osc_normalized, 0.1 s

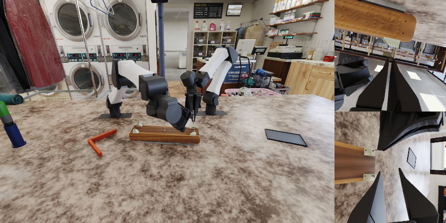R 360 86 896, -41 77 -48, -14 47 87, 28. L 304 136 846, 92 -9 -38, 9 100 -2, 6. Camera 922 -11 1167, -91 4 -41, 5 100 -1

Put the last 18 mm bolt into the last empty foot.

[0.000, 0.000, 0.000, 0.000, 0.000, 0.000, 0.26, -0.003, 0.003, -0.005, 0.007, -0.009, -0.001, 0.91]
